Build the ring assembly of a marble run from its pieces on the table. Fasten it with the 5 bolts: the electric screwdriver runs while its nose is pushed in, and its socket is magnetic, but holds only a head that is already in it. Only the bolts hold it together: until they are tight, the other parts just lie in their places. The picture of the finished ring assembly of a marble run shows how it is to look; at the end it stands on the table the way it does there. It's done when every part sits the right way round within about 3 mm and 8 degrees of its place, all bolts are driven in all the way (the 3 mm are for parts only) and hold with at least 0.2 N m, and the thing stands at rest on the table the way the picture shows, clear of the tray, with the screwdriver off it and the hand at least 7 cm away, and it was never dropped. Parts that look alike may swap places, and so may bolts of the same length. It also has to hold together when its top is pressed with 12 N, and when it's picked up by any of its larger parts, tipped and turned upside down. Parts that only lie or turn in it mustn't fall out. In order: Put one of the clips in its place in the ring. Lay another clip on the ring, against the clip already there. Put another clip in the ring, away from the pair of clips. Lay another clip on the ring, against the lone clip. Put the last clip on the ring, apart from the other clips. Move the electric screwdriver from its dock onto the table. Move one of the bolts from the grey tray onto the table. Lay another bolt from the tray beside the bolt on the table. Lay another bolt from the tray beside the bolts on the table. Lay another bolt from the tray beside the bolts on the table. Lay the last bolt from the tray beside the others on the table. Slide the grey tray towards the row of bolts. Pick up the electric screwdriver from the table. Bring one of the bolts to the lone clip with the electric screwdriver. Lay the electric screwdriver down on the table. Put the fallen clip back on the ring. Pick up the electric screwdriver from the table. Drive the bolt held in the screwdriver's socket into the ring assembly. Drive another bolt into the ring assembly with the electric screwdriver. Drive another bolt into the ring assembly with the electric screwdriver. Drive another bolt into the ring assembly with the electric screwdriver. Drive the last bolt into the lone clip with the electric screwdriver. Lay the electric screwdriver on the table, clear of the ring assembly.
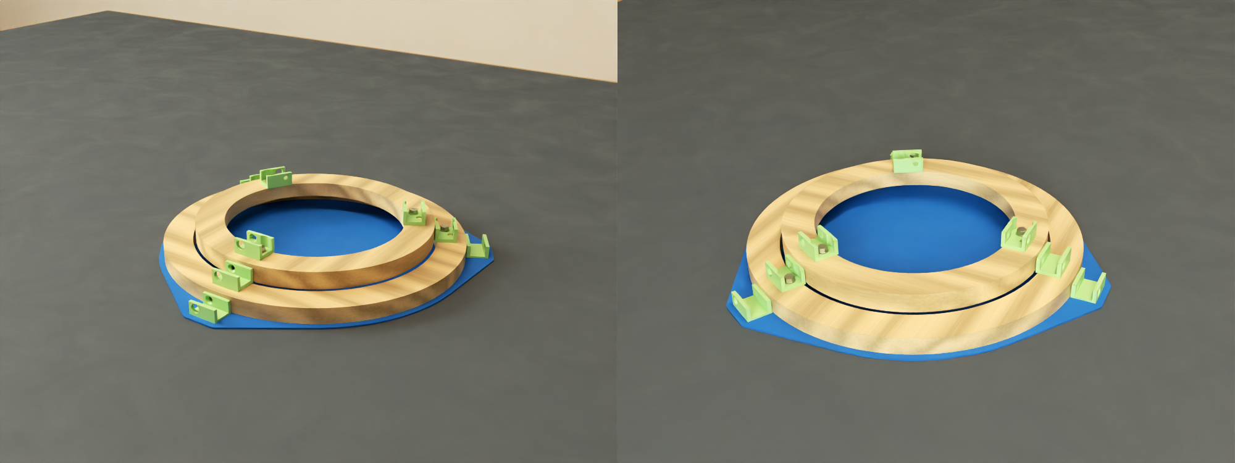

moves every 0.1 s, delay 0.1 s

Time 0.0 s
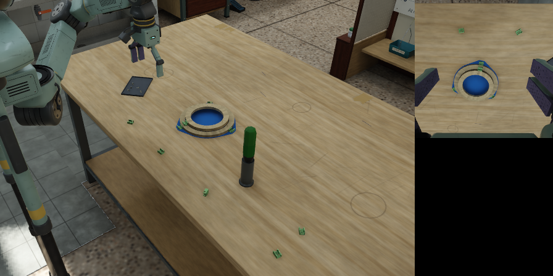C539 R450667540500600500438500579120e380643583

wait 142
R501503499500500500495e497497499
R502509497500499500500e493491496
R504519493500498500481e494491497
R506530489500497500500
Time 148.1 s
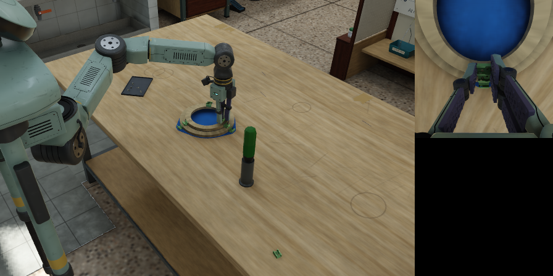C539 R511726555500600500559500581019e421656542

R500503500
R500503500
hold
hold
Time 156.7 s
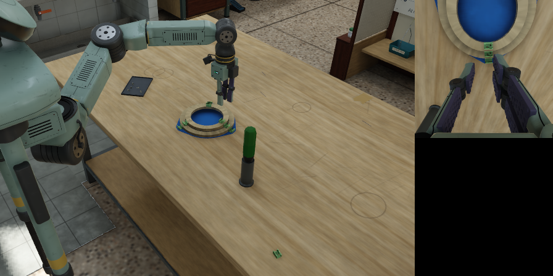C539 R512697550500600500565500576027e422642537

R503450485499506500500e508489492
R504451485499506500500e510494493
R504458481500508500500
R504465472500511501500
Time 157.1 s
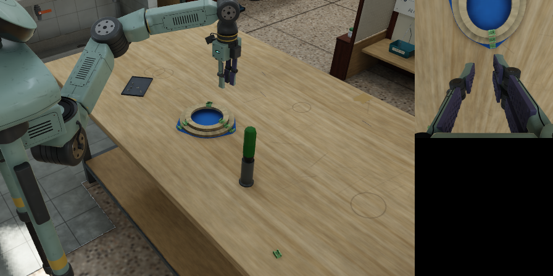C539 R513677543500600500572500570027e425637534

R505478463500515501500
R508489456500518500500
R511496450500521500500
R510499446500522500504
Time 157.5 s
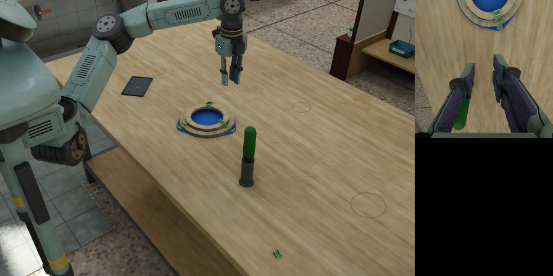C539 R516671526500600500587500550027e429634531

R510500446500522500500
R510500443500523500500
R510498444499523500500
R510498446499522500500e524503488
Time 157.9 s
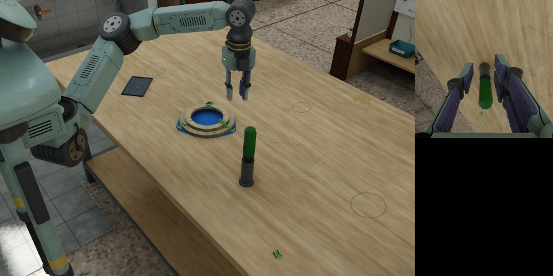C539 R520671503500600501598500521031e436633527

R511498446499522500500
R511500445500522500500
R511500444500523500503
R510500445500523500503
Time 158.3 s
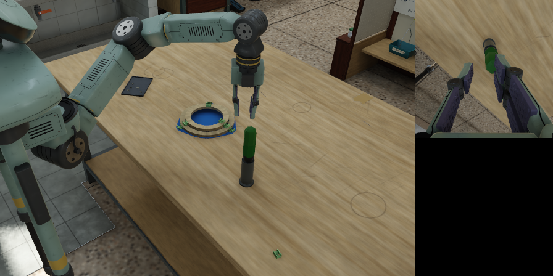C539 R525670480500600501599500489033e447633520

R510501446499522500496
R510502446499522500500
R510501445500523500500
R509500445500522500500
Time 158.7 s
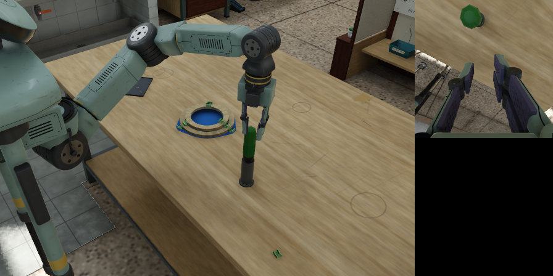C539 R529671458500600500591501458029e459634509

R509499446500522500500
R510499447499522500500
R511501447499522499500
R511504448499522499500
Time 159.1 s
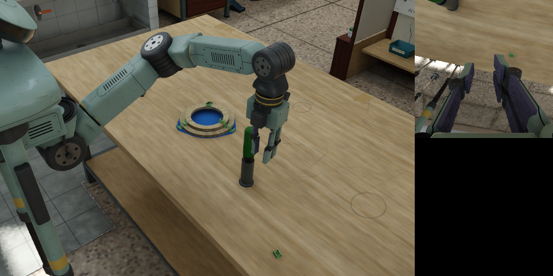C539 R533670436499600500573501432029e470635495

R508511455500519499500
R506520464500516500500
R504533474500511500500
R503544480500508499500e513523497
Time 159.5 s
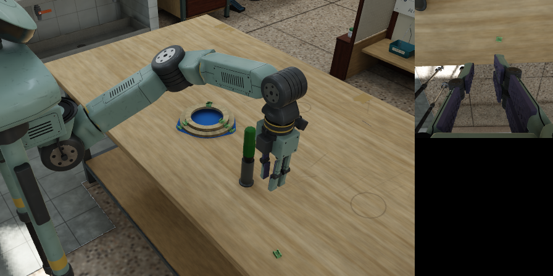C539 R535678420499600501555501417029e477640485

R502551484499506499500
R503554487499505500500
R503555489500504500500
R502555491500504500500
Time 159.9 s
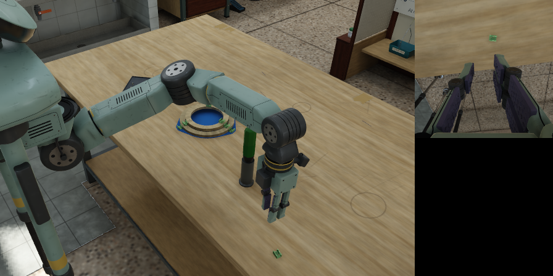C539 R537700415499600501549501413029e481650485

R501552491499504500500
R501546491499504499500
R501536491500504499500
R501526494
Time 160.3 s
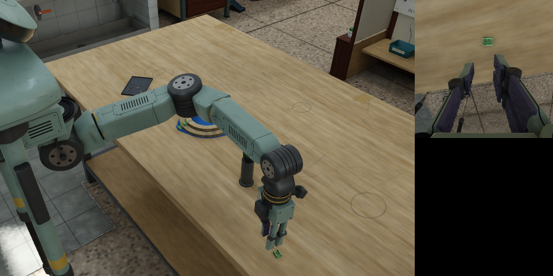C539 R537719411500600501543501410029e484659484

R501514497
hold
hold
hold
hold
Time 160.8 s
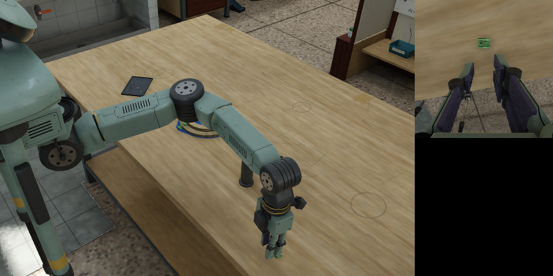C539 R537723410500600500543500410029e485661483

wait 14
R501501500
R504504502
R508509505500501500500
R513515507
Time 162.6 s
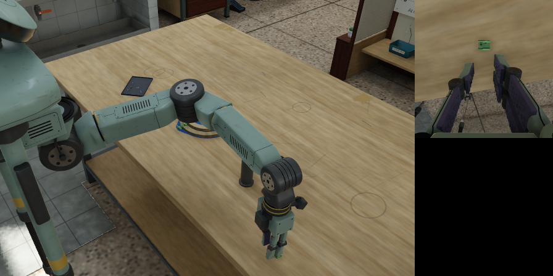C539 R539724411500600500542500409029e485662483

R514518507
R512518505
R508515503
R504510501
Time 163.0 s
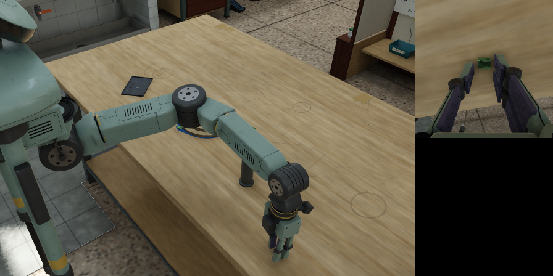C539 R543731413500600500542501409029e486666482

R501505501
R500501500
hold
R500500500500501500496
hold
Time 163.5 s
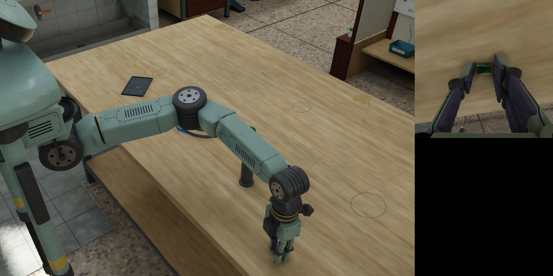C539 R544733413500600500542500409029e486667482

hold
R500500500500499500487
hold
hold
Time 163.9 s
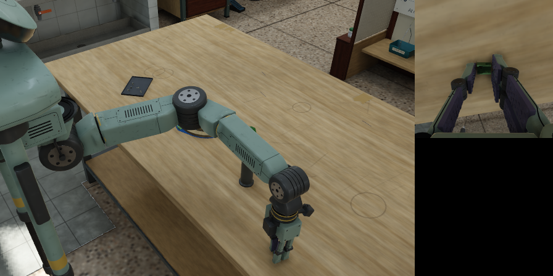C539 R544733413500600500542500409020e486667482

hold
hold
hold
hold
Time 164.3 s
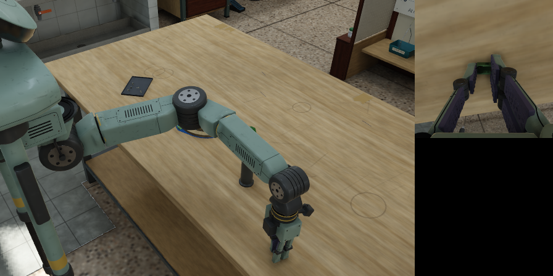C539 R544733413500600500542500409019e486667482

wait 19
R500499500
R500496500
R500489501500501500500
R500478503500502500500
R499467504500503500500
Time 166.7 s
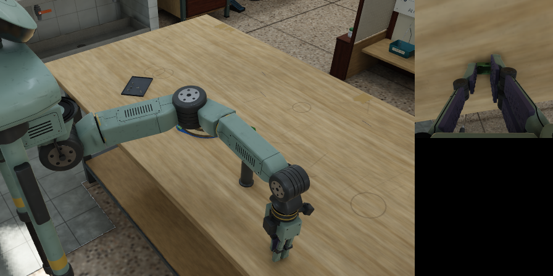C539 R544730413500600500541500409019e485664483

R498456505500504500500
R497449506500506500500
R497447509500507501500
R496445512500507501500
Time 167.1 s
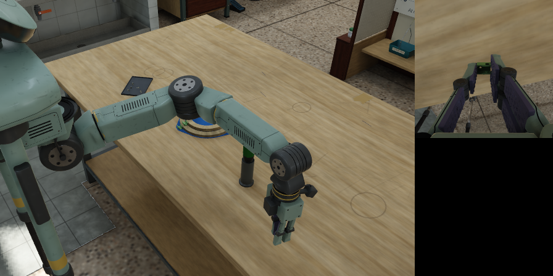C539 R543711416500600500535500406019e483655484

R494446513500506501500
R494446512500506500500
R494446510501507500500
R494448512501508500500
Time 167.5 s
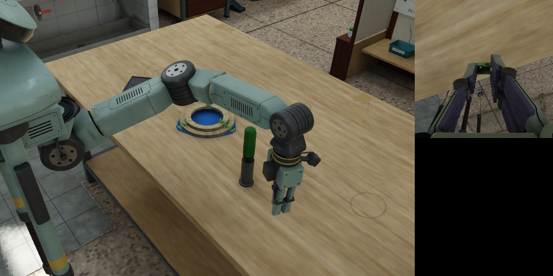C539 R541689421500600500526500403019e479645485

R493454518500511501500
R491464527500515501500e490490514
R487478536500521500500
R483491542501526500500
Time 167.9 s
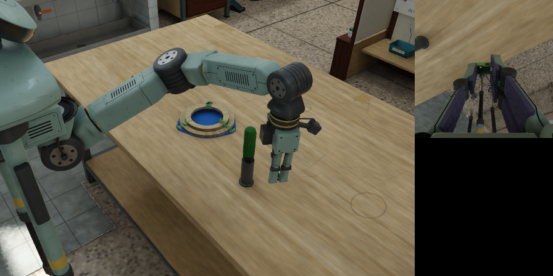C539 R537671429500600500508500400019e475639491

R480498548501530501500
R478501551500532501500
R476502552500532501500
R476502552500531501500e469504541
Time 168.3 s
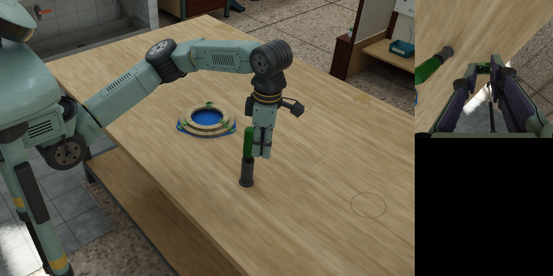C539 R529670449501600500467500406019e465642508

R478501552500532501500
R480500551500532501500e467501532
R481500552501532501500e465498529
R481499552501532500500e463497526
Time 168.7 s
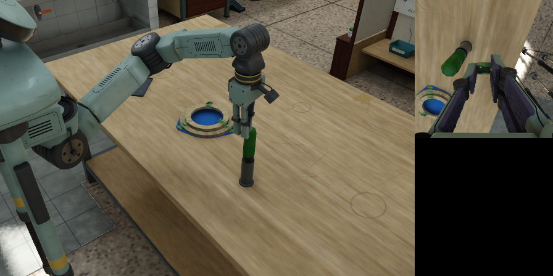C539 R520670470500600500429500430019e451643523

R479498552500532500500e462498525
R479500552500532501500e462499522
R480501552500532501500e463499520
R480502550500532501500e465501517
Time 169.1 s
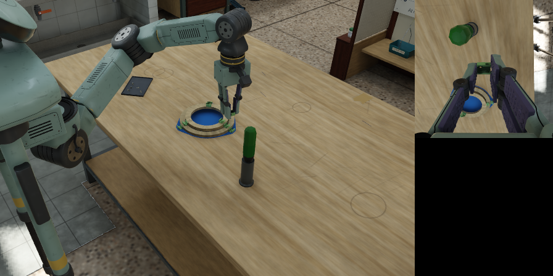C539 R512670492500600500405500468019e436642532

R479499550501532500500e464499514
R478498550501532500500e465499511
R479498550501532500500e466498509
R478500553500533500500e467499509
